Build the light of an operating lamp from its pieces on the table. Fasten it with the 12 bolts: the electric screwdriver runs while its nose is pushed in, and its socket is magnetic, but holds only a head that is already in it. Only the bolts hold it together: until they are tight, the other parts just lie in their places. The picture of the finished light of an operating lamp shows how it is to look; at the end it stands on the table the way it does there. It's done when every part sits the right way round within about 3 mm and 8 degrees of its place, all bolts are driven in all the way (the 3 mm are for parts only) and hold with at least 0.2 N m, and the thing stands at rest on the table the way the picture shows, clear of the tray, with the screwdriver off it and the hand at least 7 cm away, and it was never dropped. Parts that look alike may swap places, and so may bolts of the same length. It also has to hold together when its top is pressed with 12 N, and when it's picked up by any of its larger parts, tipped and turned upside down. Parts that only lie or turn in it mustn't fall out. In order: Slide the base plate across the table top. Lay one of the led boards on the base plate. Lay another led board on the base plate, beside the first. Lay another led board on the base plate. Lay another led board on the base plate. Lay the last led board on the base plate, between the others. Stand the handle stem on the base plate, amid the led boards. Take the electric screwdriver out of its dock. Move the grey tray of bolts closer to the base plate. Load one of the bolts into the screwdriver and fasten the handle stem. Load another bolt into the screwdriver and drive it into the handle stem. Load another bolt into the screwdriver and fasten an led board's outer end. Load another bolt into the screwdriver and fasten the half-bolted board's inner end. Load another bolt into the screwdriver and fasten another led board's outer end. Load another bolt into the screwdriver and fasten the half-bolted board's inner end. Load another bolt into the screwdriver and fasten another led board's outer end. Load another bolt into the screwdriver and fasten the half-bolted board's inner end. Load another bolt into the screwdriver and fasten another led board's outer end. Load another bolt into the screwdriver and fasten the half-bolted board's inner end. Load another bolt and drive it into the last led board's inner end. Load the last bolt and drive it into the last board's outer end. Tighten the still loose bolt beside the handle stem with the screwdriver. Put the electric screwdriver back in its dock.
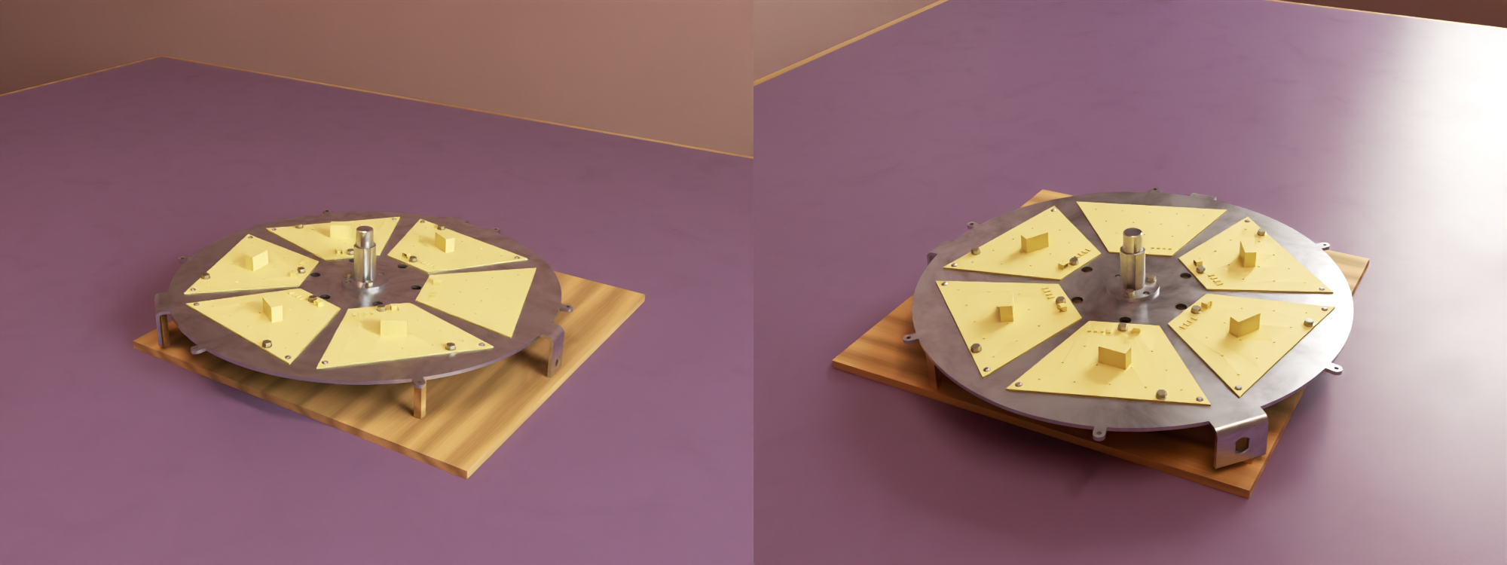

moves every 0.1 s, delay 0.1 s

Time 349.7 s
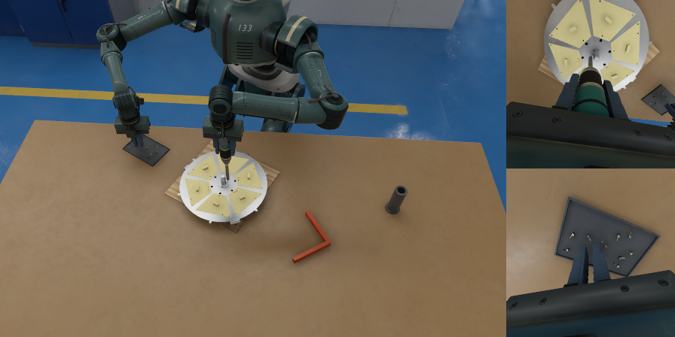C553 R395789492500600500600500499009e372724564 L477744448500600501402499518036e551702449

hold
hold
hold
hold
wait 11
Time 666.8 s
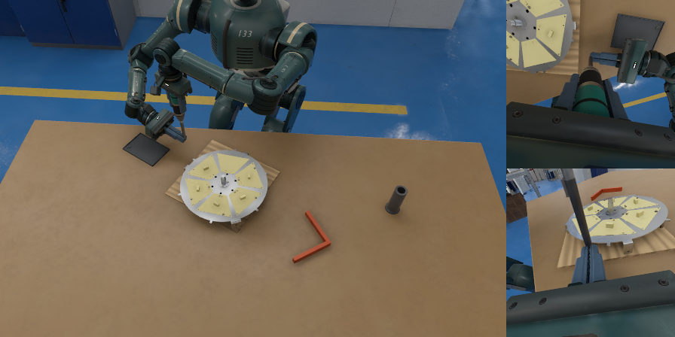C553 R439774485585523452450501413001e386764588 L439735487500600502424499565036e506695456

hold
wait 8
R500500500500500500514
R500500500500500500508
hold
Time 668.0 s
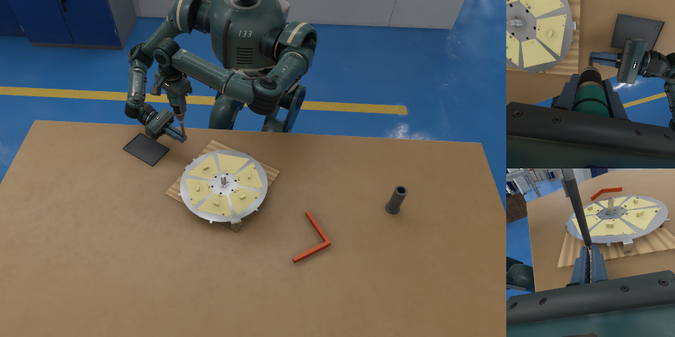C553 R439775485585523452450501413008e386764588 L439735487500600502424499565036e506695456

L500499501
R499500501 L500498501
R498499502 L500497500
R494499503500500501500 L502495498500499500500
R488500504501499505506 L506495493500496500500
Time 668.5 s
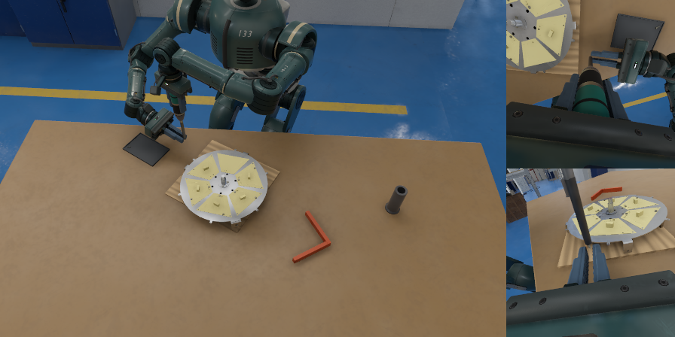C553 R437774486584524452450501413009e385763589 L439735487500600502423499564036e506694456

R480502504502499510500 L513498485499492500500
R474506504503498517500 L522502475499488500500
R469509503504496522497 L528506468500485500500
R465509502505495525500 L532507464500483500500
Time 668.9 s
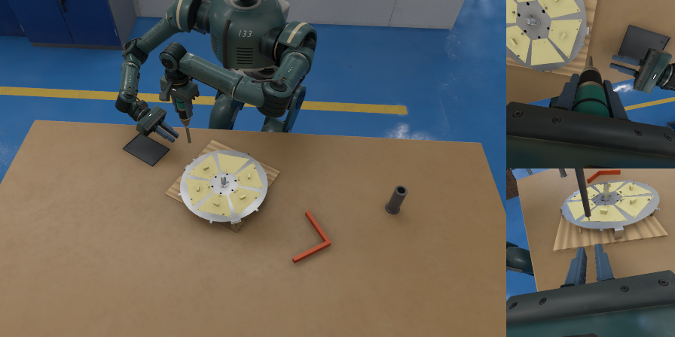C553 R427777488578544456454494411011e379756588 L447736477499600501414499551036e517695452

R462509503505495526500 L532507462500482500500
R462508504505494526500 L531507463500481499500
R463508504506493526500 L528509466500483499500
R463508504507493526500 L523512472499487500500
